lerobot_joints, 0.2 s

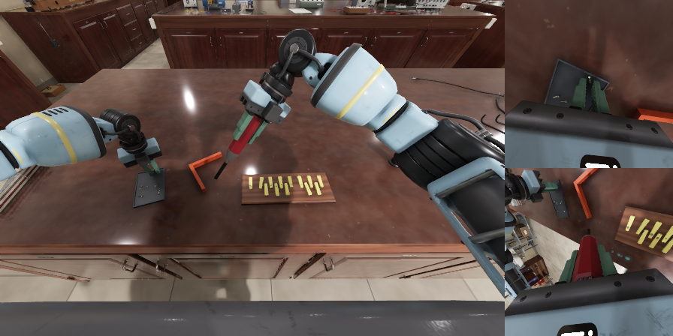R joints 111 15 -66 73 -75 87 35, 551 21 222, -22 55 -81, 31 -75 -59, 33. L joints 116 44 -106 71 -86 72 57, 602 361 18, 0 0 -100, 51 -86 0, 12. Torso joints 372. Base. Head 0 50. Camera 204 0 509, 64 0 -77, 0 -100 0
{"right_j1.pos": 110.9, "right_j2.pos": 15.1, "right_j3.pos": -66.2, "right_j4.pos": 72.6, "right_j5.pos": -75.0, "right_j6.pos": 87.4, "right_j7.pos": 35.1, "right_grip.pos": 30, "left_j1.pos": 116.4, "left_j2.pos": 44.4, "left_j3.pos": -106.2, "left_j4.pos": 71.3, "left_j5.pos": -86.3, "left_j6.pos": 71.9, "left_j7.pos": 57.5, "left_grip.pos": 11, "t1.pos": 371.7, "forward.pos": 0.0, "left.pos": 0.0, "turn_left.pos": 0.0, "pan.pos": -0.1, "tilt.pos": 50.0}

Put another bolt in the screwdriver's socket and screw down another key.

{"right_j1.pos": 110.8, "right_j2.pos": 15.2, "right_j3.pos": -66.1, "right_j4.pos": 72.6, "right_j5.pos": -74.8, "right_j6.pos": 87.3, "right_j7.pos": 35.1, "right_grip.pos": 0, "left_j1.pos": 116.0, "left_j2.pos": 44.3, "left_j3.pos": -106.2, "left_j4.pos": 71.1, "left_j5.pos": -86.4, "left_j6.pos": 71.5, "left_j7.pos": 57.5, "left_grip.pos": 11, "t1.pos": 371.8, "forward.pos": 0.0, "left.pos": 0.0, "turn_left.pos": 0.0, "pan.pos": -0.2, "tilt.pos": 50.0}
